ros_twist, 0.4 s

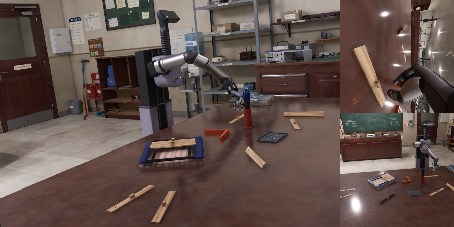R 603 -73 64, 4 -58 -81, 100 0 4, 8, tips 13 25 104, 13 54 105, 5 36 63, -8 34 55. Base. Camera 1630 -2007 526, -61 76 -20, 79 60 -11

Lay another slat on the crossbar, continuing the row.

twist: {linear: {x: 0.000, y: 0.000, z: -0.011}, angular: {x: 0.00, y: 0.00, z: 0.00}}
gripper: {position: 0.008}
thumb: {thumb_x: 0.000, thumb_y: 0.000, thumb_z: 0.000}
index: {index_x: 0.000, index_y: 0.000, index_z: 0.000}
middle: {middle_x: 0.000, middle_y: 0.000, middle_z: 0.000}
ring: {ring_x: 0.000, ring_y: 0.000, ring_z: 0.000}
cmd_vel: {linear: {x: 0.000, y: 0.000}, angular: {z: 0.000}}
